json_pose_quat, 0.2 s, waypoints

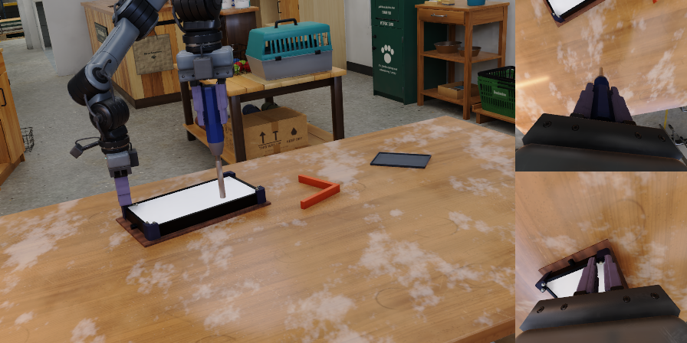R 487 -13 61, 1 0 -100, -24 -97 0, 16. L 400 340 306, 0 1 -100, -83 56 0, 30. Base. Camera 867 1295 583, -47 -81 -35, -84 53 -10
{"right": {"position": [0.487, -0.013, 0.061], "rotation": [0.000, -0.993, 0.121, -0.004], "gripper": 0.016}, "left": {"position": [0.400, 0.340, 0.306], "rotation": [0.003, -0.469, 0.883, 0.004], "gripper": 0.030}, "base": [0.000, 0.000, 0.000]}

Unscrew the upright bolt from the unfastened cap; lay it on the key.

{"right": {"gripper": 0.013}, "left": {"position": [0.400, 0.340, 0.307], "gripper": 0.000}}
